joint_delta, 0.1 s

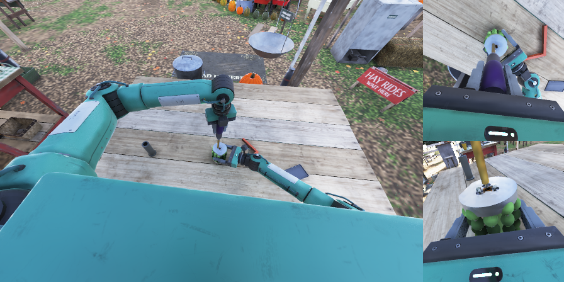R joints 20 30 -62 85 -41 26 -112, 496 14 70, 27 95 -17, 96 -27 -1, 83. L joints 73 22 -82 108 -105 96 -76, 497 19 284, 0 0 -100, 35 -94 0, 34. Torso joints 770. Base. Camera 124 8 786, 52 7 -85, 12 -99 0

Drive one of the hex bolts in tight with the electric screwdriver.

R500500500501500502499490 L498501499501497497501490 B500500500
